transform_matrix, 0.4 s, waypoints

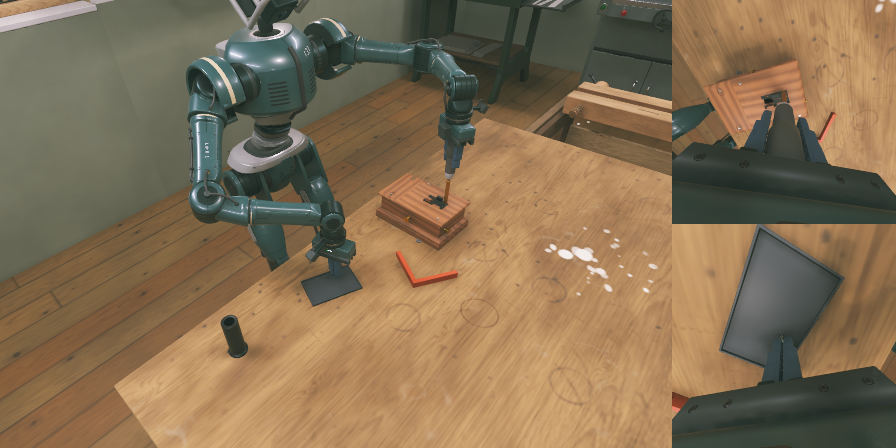R 449 -191 15, 0 0 -100, -95 -31 0, 2. L 557 180 254, 0 0 -100, 87 -49 0, 35. Base. Camera 1065 -764 905, -55 53 -65, 72 70 -5
right matrix: 0.307 -0.952 0.002 0.449 -0.952 -0.307 0.000 -0.191 0.000 -0.002 -1.000 0.015; gripper: 0.002
left matrix: 0.488 0.873 0.000 0.557 0.873 -0.488 0.001 0.180 0.001 -0.001 -1.000 0.254; gripper: 0.035
base: 0.000 0.000 0.000

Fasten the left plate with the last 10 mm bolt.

right matrix: 0.332 -0.943 0.003 0.450 -0.943 -0.332 0.008 -0.190 -0.007 -0.006 -1.000 0.034; gripper: 0.000
left matrix: 0.489 0.872 -0.005 0.557 0.872 -0.489 0.000 0.180 -0.002 -0.005 -1.000 0.255; gripper: 0.000
